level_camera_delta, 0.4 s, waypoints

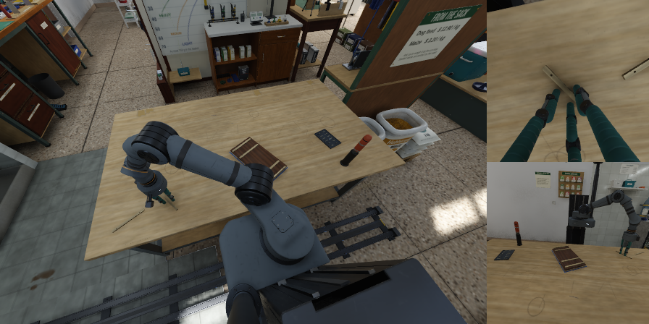R -382 784 308, 0 100 0, -65 0 -76, 34. Base. Camera 802, 0 83 56, 100 0 0

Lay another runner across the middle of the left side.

R500506500
